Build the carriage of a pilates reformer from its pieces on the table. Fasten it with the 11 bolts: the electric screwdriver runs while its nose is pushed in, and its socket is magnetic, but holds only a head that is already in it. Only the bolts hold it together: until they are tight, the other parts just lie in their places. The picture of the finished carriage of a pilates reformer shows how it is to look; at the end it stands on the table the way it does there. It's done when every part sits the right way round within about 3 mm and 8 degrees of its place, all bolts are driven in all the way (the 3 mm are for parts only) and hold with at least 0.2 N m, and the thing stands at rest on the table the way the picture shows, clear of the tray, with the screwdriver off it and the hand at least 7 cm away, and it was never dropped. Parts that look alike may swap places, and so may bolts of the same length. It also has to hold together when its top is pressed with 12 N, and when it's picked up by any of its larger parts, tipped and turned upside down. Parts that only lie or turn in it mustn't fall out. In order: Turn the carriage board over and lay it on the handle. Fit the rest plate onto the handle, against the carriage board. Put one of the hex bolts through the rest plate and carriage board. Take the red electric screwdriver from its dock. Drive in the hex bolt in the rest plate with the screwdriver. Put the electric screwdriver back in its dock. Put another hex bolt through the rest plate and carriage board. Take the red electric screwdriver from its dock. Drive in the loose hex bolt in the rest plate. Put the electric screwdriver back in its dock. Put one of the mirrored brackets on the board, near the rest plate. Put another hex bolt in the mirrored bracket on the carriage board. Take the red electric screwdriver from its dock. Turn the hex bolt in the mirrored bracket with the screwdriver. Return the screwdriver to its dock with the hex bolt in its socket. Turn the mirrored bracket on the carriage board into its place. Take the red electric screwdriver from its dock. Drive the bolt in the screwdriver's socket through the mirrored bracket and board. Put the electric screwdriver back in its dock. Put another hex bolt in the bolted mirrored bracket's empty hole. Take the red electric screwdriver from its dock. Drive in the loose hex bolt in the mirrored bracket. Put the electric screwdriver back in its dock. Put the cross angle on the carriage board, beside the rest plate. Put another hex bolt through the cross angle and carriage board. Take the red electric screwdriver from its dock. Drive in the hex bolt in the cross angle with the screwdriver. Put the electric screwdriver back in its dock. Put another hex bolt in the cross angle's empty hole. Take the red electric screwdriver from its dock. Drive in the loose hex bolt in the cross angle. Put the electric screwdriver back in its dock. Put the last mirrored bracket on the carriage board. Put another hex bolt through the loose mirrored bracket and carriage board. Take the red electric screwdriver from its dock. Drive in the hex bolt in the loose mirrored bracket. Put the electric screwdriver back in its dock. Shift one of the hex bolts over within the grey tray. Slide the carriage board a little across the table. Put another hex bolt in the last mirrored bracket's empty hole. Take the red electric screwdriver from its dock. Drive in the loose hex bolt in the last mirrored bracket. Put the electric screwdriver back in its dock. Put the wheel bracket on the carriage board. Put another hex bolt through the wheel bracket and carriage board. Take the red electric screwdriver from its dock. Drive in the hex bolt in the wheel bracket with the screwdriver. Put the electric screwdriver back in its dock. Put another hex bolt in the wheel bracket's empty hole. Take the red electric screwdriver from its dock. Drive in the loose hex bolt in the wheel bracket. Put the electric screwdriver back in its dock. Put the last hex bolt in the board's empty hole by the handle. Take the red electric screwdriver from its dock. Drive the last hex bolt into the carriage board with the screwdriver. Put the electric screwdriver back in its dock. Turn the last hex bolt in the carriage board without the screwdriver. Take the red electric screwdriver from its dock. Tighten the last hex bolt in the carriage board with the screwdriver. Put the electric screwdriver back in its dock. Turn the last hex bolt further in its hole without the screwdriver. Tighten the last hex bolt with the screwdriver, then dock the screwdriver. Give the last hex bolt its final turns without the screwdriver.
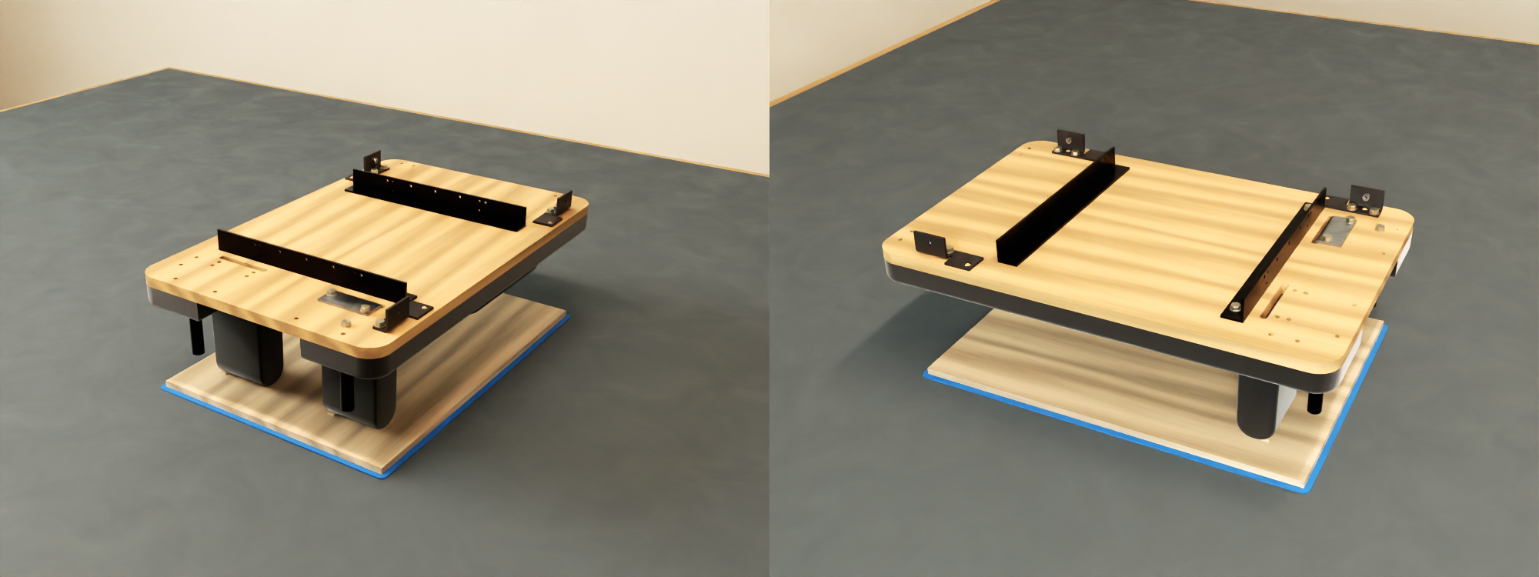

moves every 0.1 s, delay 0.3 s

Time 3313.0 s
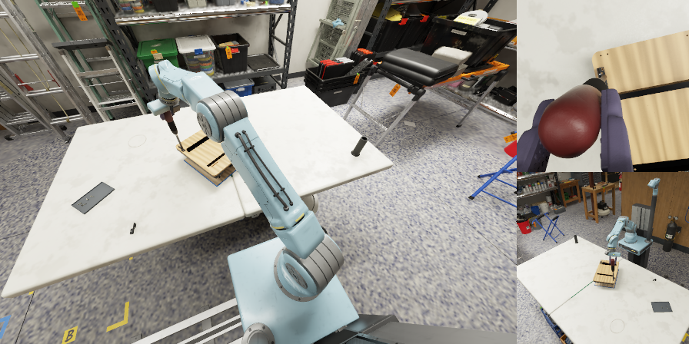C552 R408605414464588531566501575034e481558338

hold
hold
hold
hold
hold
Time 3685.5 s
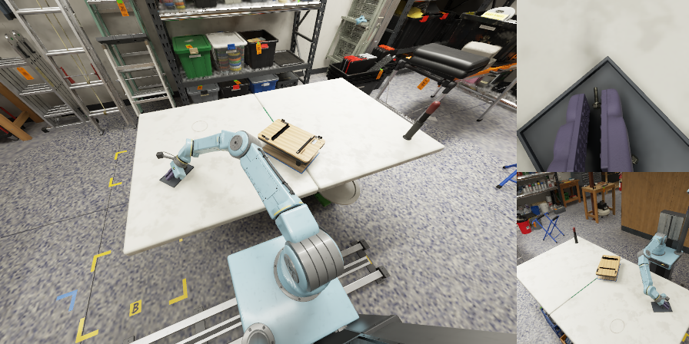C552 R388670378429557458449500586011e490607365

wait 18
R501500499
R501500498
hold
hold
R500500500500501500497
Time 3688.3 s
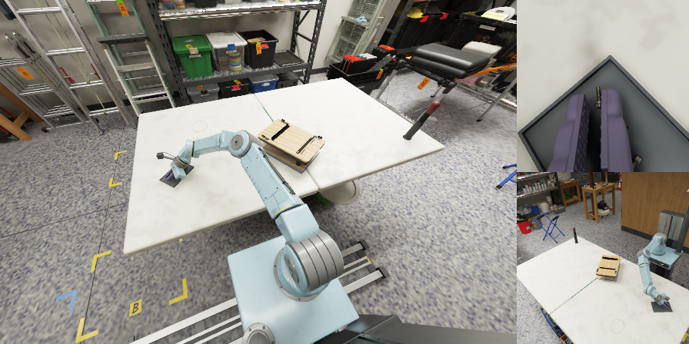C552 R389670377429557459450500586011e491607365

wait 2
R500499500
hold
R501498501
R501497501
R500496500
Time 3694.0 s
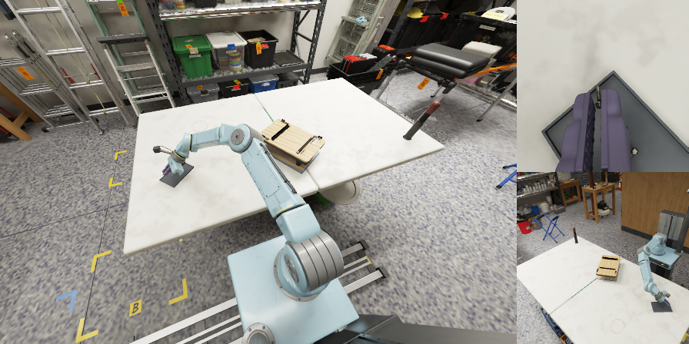C552 R389659378429558459450500586007e492600365

R544490524512497493500e526473501
R548495528512496493500
R549495530512496493500
R550496529512497492500
R550499527512496491500
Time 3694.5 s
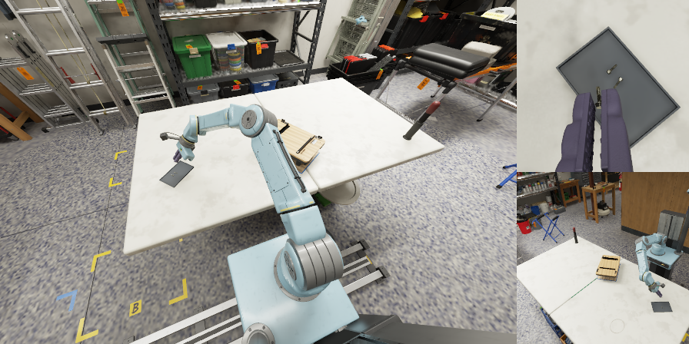C552 R408646387437570467446490583007e502581364

R548501528512496492500
R548501529511496492500
R548499530511496491500e517489498
R547496529512496491500
R548496530512496491500
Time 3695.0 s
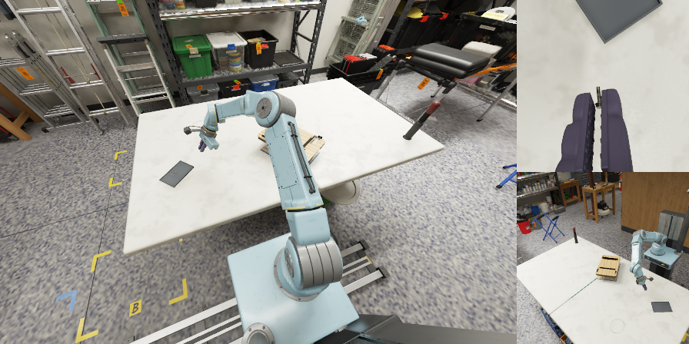C552 R435645403450585481438480576007e515570363

R548496529511495491500
R549498528510495490500
R549498526510496490500e515493498
R551497525510496490500
R553495525510495490500
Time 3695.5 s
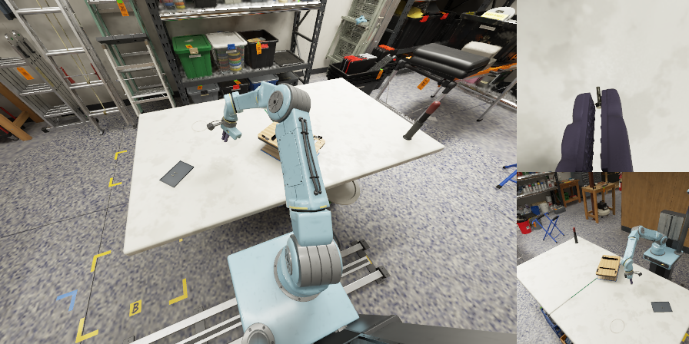C552 R462644418466594496428477565007e523564361

R551495526510495490500
R548496526510495490500
R548497527510495490500
R547497527510496490500
R547498527509496489500e511503502
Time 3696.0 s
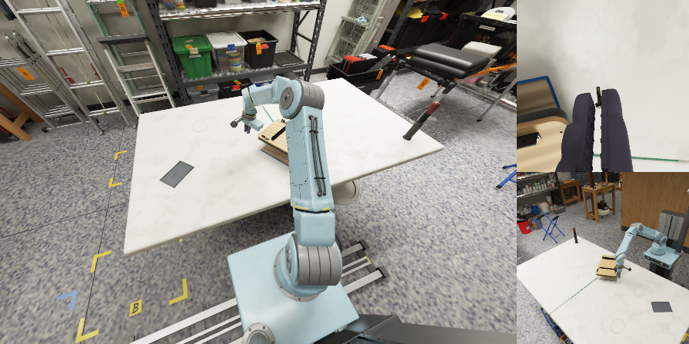C552 R490642432484598512418480554007e531561359

R547497526509495489500
R548497526509495489500
R547497526508496489500
R541497523507497490500
R536496520507497491500
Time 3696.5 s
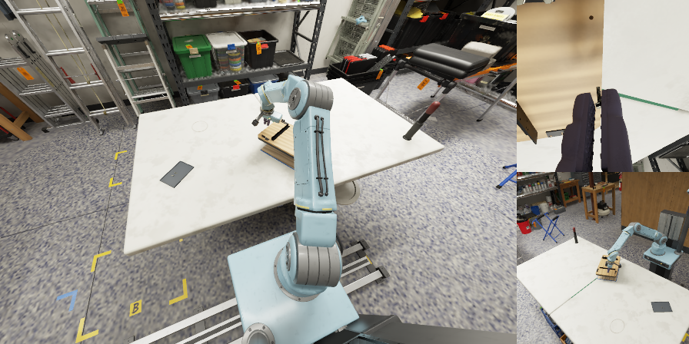C552 R517640447502596529410489543007e537561360

R528497516505497493500
R519500511503498495500
R510504506
R503506502501500499500
R501505501
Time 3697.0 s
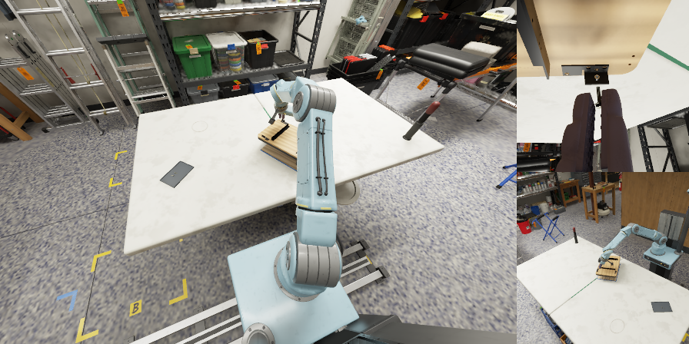C552 R536639458515590540407499537007e541565362

R499503501
R499501500
hold
hold
hold
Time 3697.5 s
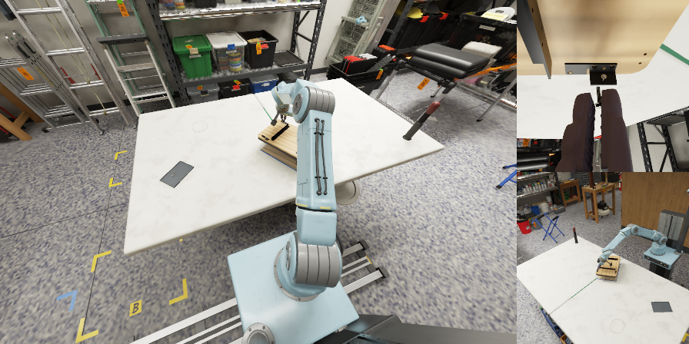C552 R538641459516590541407500536007e541567363

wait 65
R501503500
R502507500
R503509500
R502508500
R501505500
R500503500
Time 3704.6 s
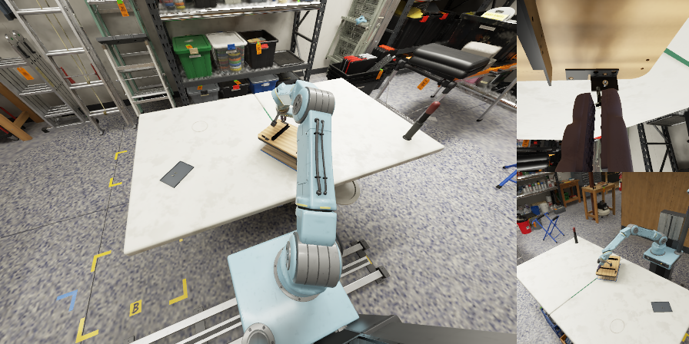C552 R538643459516590541407500536007e542567363

hold
hold
hold
hold
hold
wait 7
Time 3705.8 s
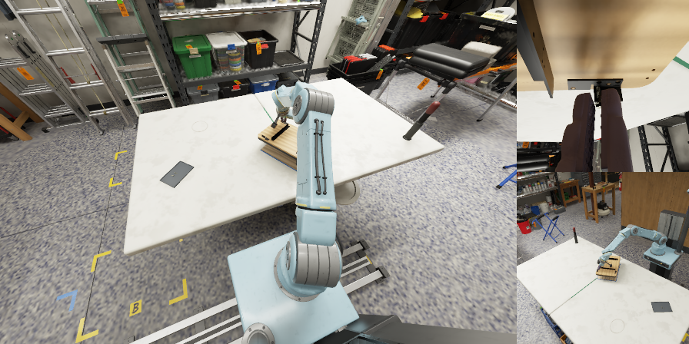C552 R539645459516590541407500536007e542568363

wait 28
R499501501
R499501502499500500500
hold
R500499500499500500500
hold
R500500500
hold
hold
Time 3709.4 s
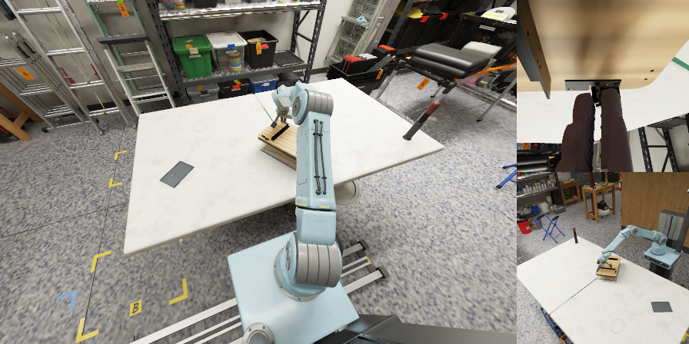C552 R538645459516590540407501536007e542569364

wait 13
R500500500501500501500
R500500500502500501500
hold
Re503501499
hold
hold
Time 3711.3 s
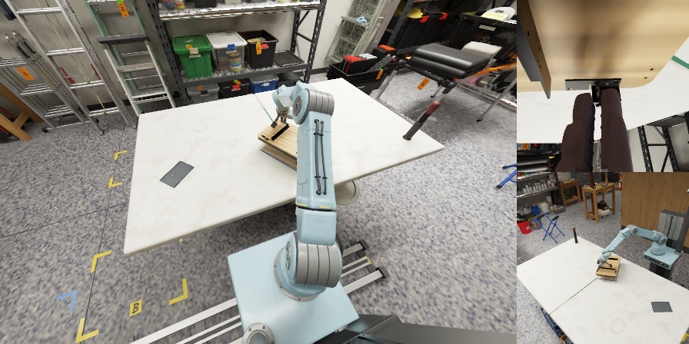C552 R538645459516590541407499536007e542569364

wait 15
R500500499
R500500499500500499500
hold
hold
hold
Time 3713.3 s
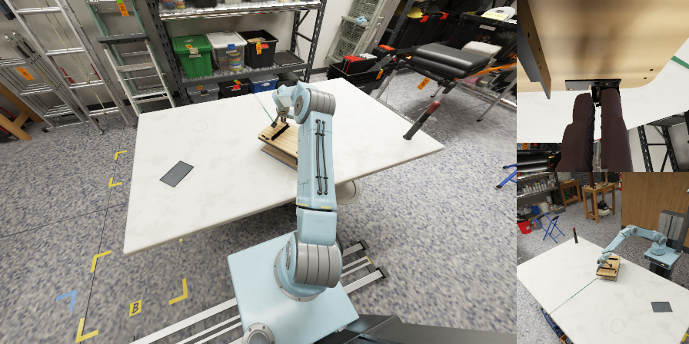C552 R538645459516590541407499536007e543568363

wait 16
R500501500
R500503500
R500505500
R500506500e501507500
R500505500
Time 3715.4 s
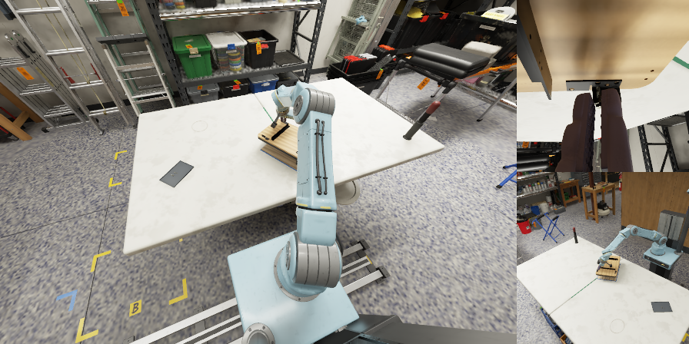C552 R538645459516590541407500536007e542568364

hold
hold
hold
hold
hold
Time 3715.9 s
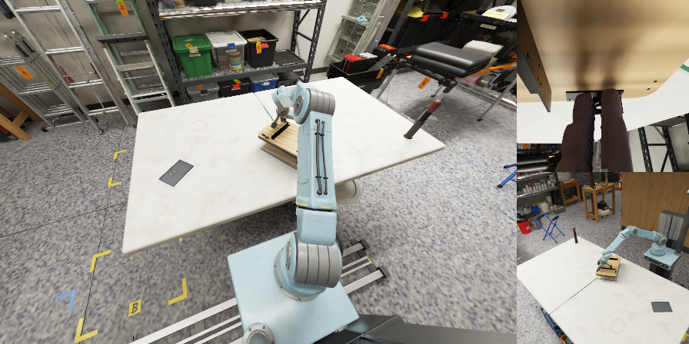C552 R538645459516590541407500536007e543569364

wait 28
R500501500
R500502500
hold
hold
hold
hold
hold
